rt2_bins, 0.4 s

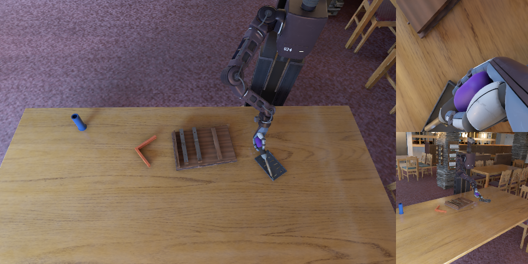R 503 -51 59, 88 37 -29, -11 -43 -90, 21, tips 13 23 104, 20 55 105, 6 59 105, -8 36 47, -18 35 43. Base. Camera 1159 -260 1180, -52 -10 -85, -22 98 2

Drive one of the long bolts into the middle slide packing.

0 128 135 134 114 134 122 233 128 128 128 128 128 128 128 128 128 128 128 128 128 128 128 128 128 128
